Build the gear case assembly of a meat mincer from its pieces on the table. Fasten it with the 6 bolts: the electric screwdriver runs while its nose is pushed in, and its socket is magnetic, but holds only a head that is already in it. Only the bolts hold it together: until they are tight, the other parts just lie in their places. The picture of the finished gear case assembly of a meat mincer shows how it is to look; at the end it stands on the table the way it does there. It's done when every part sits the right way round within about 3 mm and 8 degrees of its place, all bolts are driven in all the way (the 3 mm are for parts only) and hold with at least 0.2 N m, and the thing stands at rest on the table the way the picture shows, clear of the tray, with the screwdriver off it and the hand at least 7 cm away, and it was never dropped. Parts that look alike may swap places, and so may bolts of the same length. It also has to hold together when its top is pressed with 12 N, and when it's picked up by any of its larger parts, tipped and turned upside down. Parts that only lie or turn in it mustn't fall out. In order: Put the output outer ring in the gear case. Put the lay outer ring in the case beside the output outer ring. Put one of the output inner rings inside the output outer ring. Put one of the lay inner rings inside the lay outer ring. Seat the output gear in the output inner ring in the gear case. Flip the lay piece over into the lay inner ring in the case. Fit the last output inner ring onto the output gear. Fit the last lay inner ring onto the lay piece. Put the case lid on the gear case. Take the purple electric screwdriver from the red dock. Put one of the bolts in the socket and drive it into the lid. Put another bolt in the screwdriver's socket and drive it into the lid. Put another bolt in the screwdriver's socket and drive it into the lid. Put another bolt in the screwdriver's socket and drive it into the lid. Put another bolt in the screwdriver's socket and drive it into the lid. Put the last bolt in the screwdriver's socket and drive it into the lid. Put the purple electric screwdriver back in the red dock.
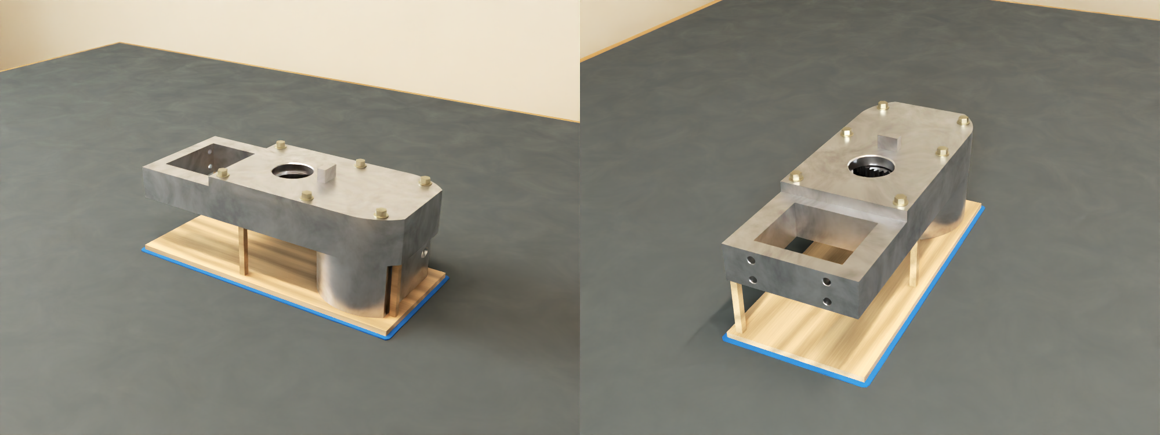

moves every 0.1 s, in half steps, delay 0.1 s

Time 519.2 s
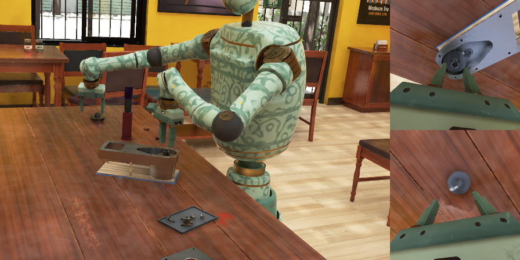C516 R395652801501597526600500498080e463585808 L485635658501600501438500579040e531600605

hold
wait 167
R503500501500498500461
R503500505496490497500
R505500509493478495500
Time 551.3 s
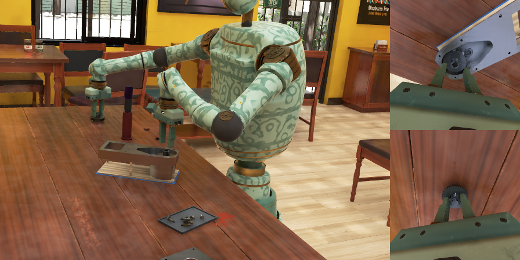C516 R399658809500600501570500572026e470586816 L485635658501600501438500579040e531600605

R500486500 L498496501506488503500
R504466498 L496490502512478505500
R506446494 L496486502516466505500
R507426487 L494482501522456506500e527516490
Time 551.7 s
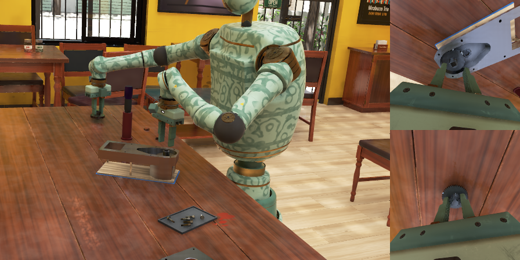C516 R400654809499600501570500572026e470585817 L484634658498600507429494570040e532601604

R508414482 L491482500528452505500
R513404477 L491482500529450503500
R515400474 L491480500530450500500
R514400472 L489480501530452497500e531516494
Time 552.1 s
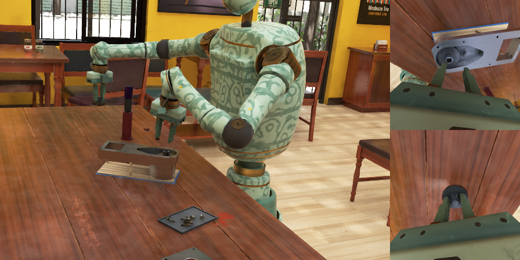C516 R402636805499600501570500572026e472578822 L482630658490597524410481539040e538604601

R513400470 L489478501532452496500
R515398469 L489480501533452494500
R517398468 L490480499534452491495
R519400467 L490478499537454489500
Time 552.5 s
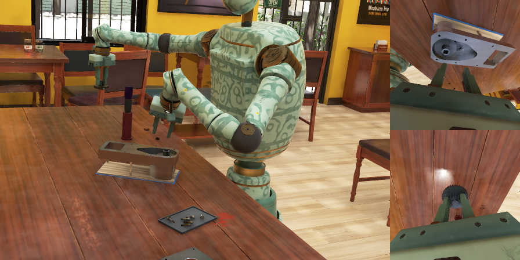C516 R405616799499600501570500572026e472571824 L480626658482589541402480501040e544606600

R519402464 L488478499539456488500e529516498
R521404459 L490478499537458484500
R523408454 L490478499538458482500
R523422454e486462487 L490478499540460481500
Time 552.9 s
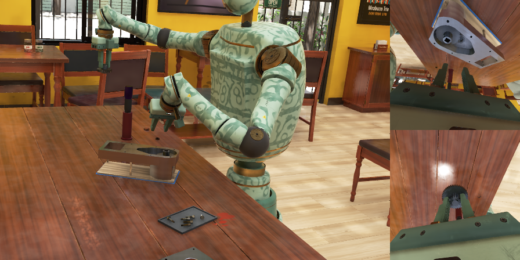C516 R409596791499600501570500572026e470566823 L477621657475578557406495465035e550609599

R520440457 L490478499541462480500e523516505
R516460466e494470494 L490478499542464477500
R511480478 L487480498543466474500
R506488490 L486476496543468474500
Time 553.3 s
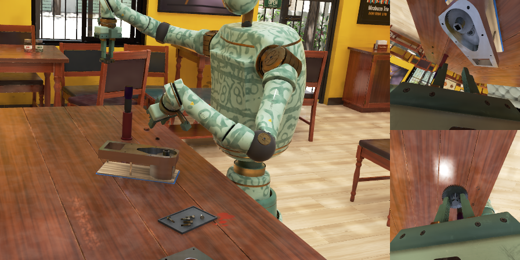C516 R412586783499600501570500572026e468560821 L475617657469563571421524444035e555611600

L489478497542470473500
L489478497544474472500
L486478496545476469500
L486478496546478468500
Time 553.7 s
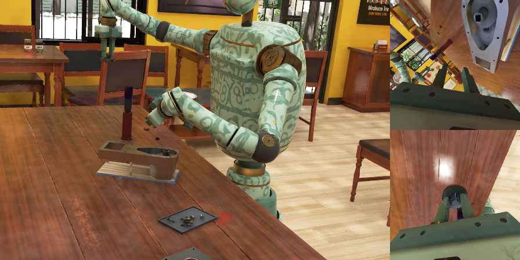C516 R413585782500600501570500572026e468558821 L472613656464546581442557442035e559613600

L488478495546480468500e506516511
L487480493547482465500
L485482492546484464500
L485482492546488464500
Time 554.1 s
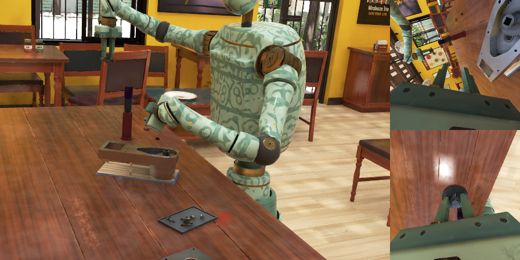C516 R413585782500600501570500572026e468559821 L469609654461526588467585460035e560615602

L486484492547490465500
L489488492543492470500
L489492492538496473500
L492494493525498479500
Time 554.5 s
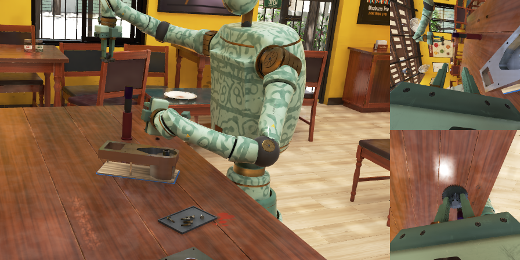C516 R413585782500600501570500572026e468559821 L466606653459507591492599489035e559617603

L494496497516500487500
L497498499509500495500
hold
hold
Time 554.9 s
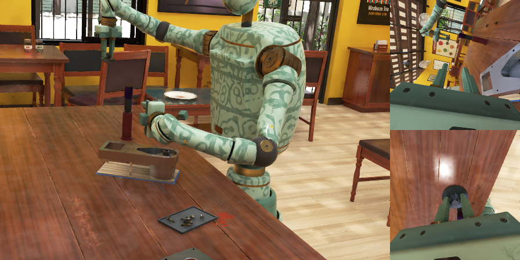C516 R413585782500600501570500572026e468559821 L465606652459500591500600500035e558617604

L503498501
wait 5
B500503500
B500512500
B500524500
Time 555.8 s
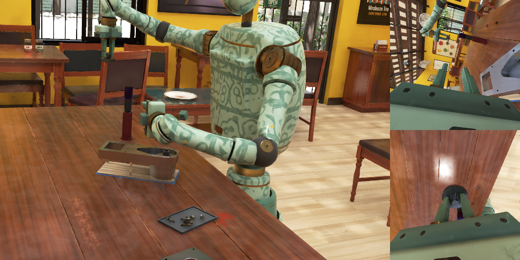C516 R413585782500600501570500572026e468559820 L465606652459500591500600500035e559617604

B500537500
B500547500
B500554500
B500557500
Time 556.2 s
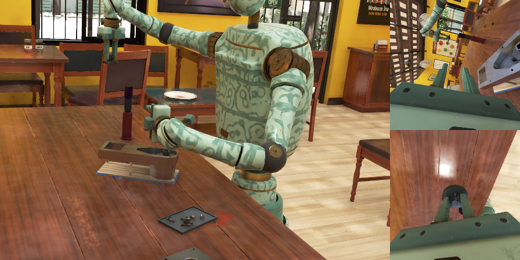C516 R419585769500600501570500572026e474559807 L471606639459500591500600500035e565617591

B500555500
B501549500
B501539500
B500528500
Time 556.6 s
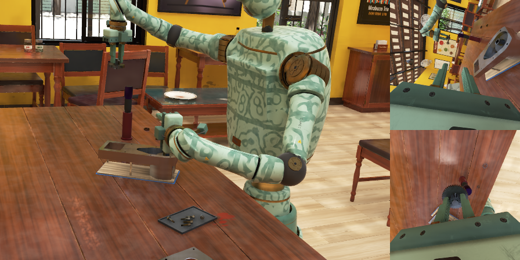C516 R428585748499600501570500572026e483559787 L480606618459500591499600500035e574617571

B500514500
hold
hold
hold
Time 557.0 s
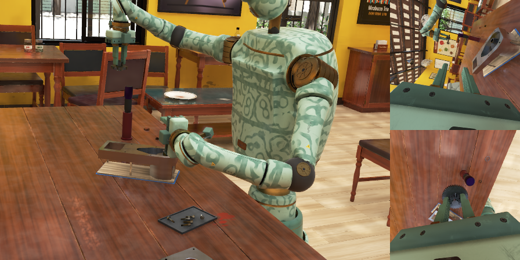C516 R431585741499600501570500572026e486558780 L483606611459500591500600500035e577617564

hold
hold
hold
hold
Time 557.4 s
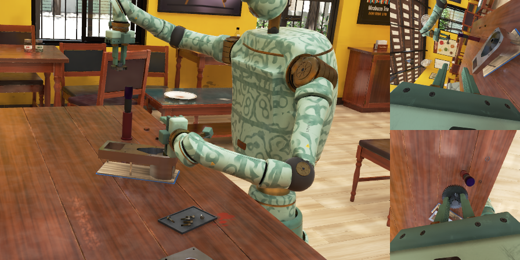C516 R431585741500600501570500572026e486559780 L483606611459500591500600500035e577617564

hold
hold
hold
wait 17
R504496495497502499500
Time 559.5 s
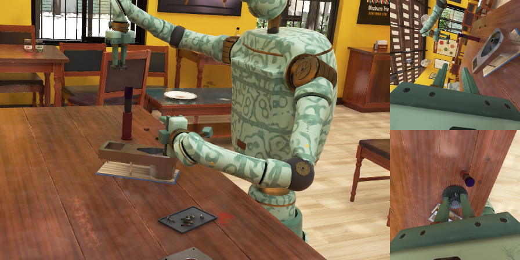C516 R431585742500600501570500572026e486559780 L483606612459500591500600500035e576617564

R508494485495508498500
R512490468490516494500 L501498502
R521488446481526490500e497486495 L499498507
R529488427475534484500 L494498515e494502506
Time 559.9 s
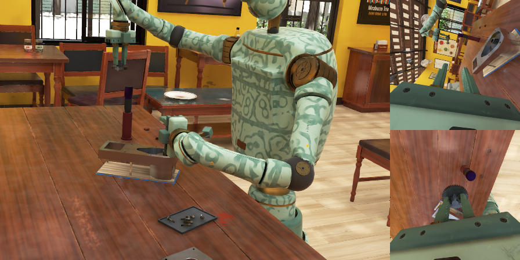C516 R432584737502600495575502566026e485558780 L483606612459500591500600500035e576618564

R536488415471542479500 L491498525
R538494407471544475500 L486500533
R538496402470546473500 L485496535
R540500406470544471500 L489500533
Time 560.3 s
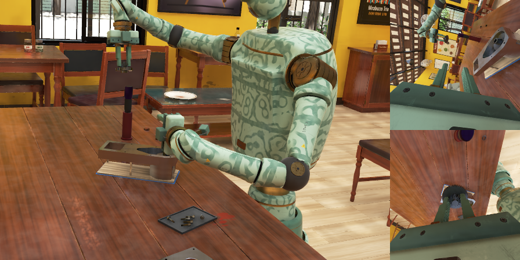C516 R439583719512595473592499540026e484558778 L480605617459500591500600500035e574618566

R540502406472542465500 L492500523
R538506407473542462500 L495500512
R537510405475540461500
R540510406475540459500
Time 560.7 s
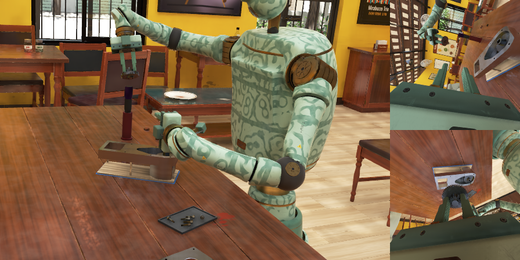C516 R447584699523584450597481512026e483560777 L478606622459500591500600500035e572619568

R540512406475538454500 L503498501
R538516407476534452500
R538522407478532451500
R536524410479530448500e491530484
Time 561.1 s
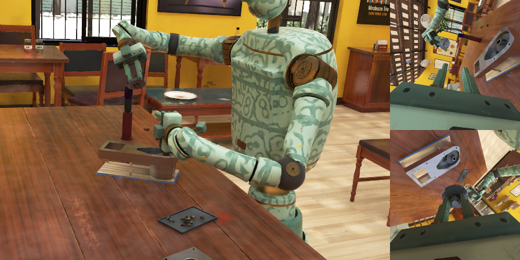C516 R455588679532565431586450493026e481566775 L479606622459500591500600500035e572619568

R536524410478528446500
R532524412479524445500
R534528416481520444500e488562465
R533530418483518443500e496584459
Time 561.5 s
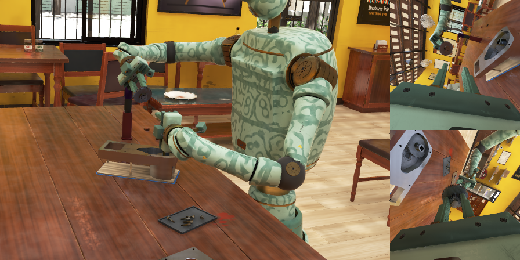C516 R462594661538540417559420488026e479573770 L479606622459500591500600500035e572619568

R534534420482516442500e506602451
R534534420482512442500e515608444
R533534423485508447500e520606437
R530528429487504455500e525594437
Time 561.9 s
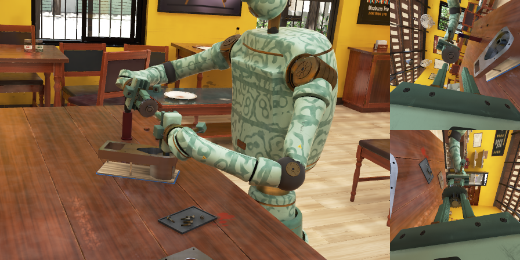C516 R469601644541513410520402495026e479592760 L479606622459500591500600500035e572619568

R525520441490502469500e525572445
R520510457495502482500
R514502472498502492500e513528473
R509500484
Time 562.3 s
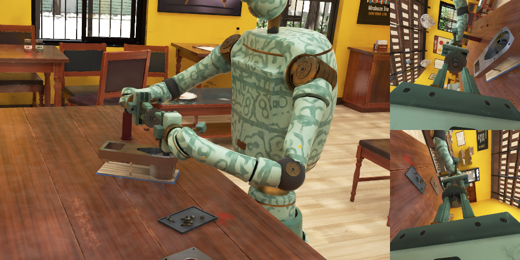C516 R473605633541501409501400499026e483607748 L479606622459500591500600500035e572619568

hold
hold
R503496501497500499500
hold
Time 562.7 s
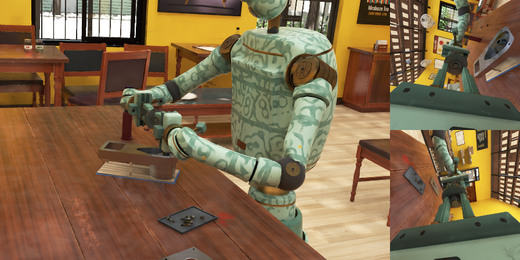C516 R474606631540501409500400500026e484609746 L479606622459500591500600500035e572619568

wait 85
L499500503
L498500508
L495500516
L494498522
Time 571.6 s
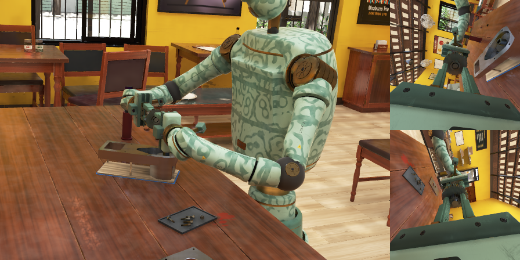C516 R474605631540500409500400500026e484610746 L478606622459500591500600500035e571620568

L494498522
L495498516
L499500510
L500500504
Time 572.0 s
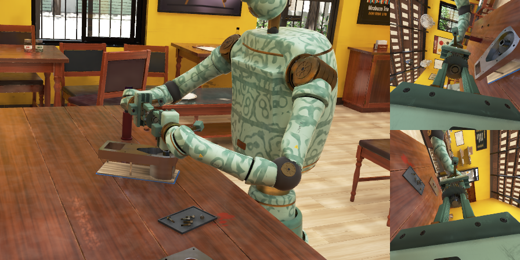C516 R474605631540500409500400500026e484610746 L477606626459500591500600500035e569620570

L499498503
L499498503
L501498502500500500465
hold
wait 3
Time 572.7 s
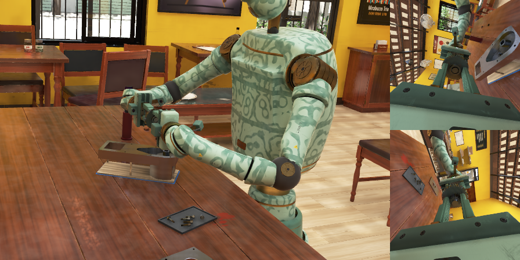C516 R474605631540500408500400500026e484610746 L476606627459500591500600500035e569620570

hold
hold
hold
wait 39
R502500499500500500534
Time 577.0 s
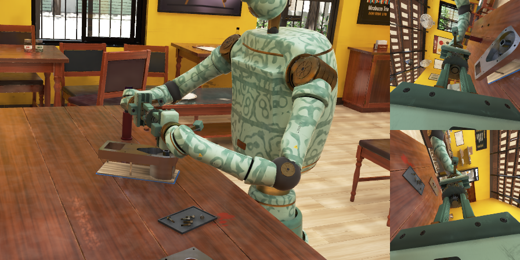C516 R474605631540500409500400500026e484610746 L476606627459500591500600500025e569620570

hold
L501498502
hold
hold
hold
